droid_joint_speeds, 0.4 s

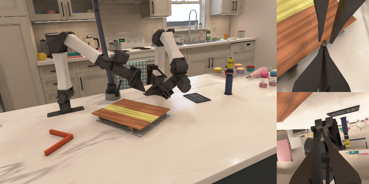R joints 58 2 125 -6 80 -6, 273 94 110, 30 81 -50, -94 34 0, 14. L joints 6 15 120 64 37 66, 281 115 96, -29 -78 -56, -94 35 0, 2. Camera 1169 -317 412, -88 38 -30, 41 91 -7

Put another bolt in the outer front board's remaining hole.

[0.00, 0.00, 0.00, -0.02, 0.00, 0.00, 0.91, 0.00, 0.00, 0.00, 0.00, 0.00, 0.00, 1.00]
